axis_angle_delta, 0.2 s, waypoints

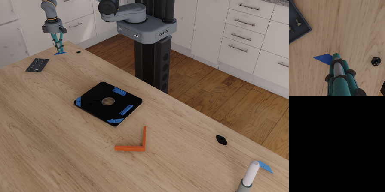R 424 -330 824, 0 0 -100, -63 -78 0, 10. Base. Camera 1113 1071 1651, -56 -53 -64, -68 73 0

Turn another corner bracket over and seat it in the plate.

position: 0.3 0.6 0.1; rotation: 0.03 0.03 -1.00 10.5; gripper: 0.7
base: 0.0 0.0 0.0
